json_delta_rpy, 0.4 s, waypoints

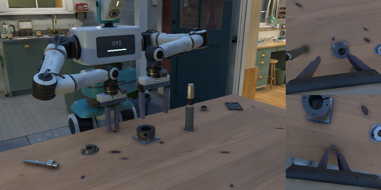R 248 -89 20, 0 0 -100, 7 -100 0, 30. L 400 40 111, 0 0 -100, -1 -100 0, 110. Base. Camera 1305 -592 540, -81 51 -30, 54 84 -1

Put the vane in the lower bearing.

{"right": {"position": {"x": 1.5, "y": 1.2, "z": -12.6}, "rotation": {"roll": 0.0, "pitch": 0.0, "yaw": 0.1}}, "left": {"position": {"x": -0.2, "y": -0.2, "z": 0.1}}, "base": {"forward": -0.1, "left": 0.0, "turn_left": 0.0}}
